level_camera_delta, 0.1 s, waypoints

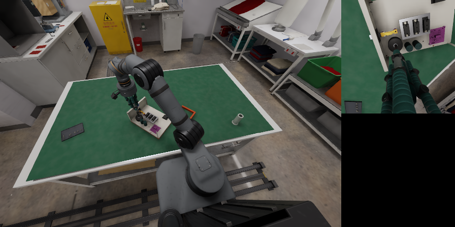R -248 605 513, 2 100 -1, 100 -2 -5, 30. Base. Camera 772, 0 80 60, 100 0 0

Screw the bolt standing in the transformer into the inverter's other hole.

R499490499501501500470 B500500500
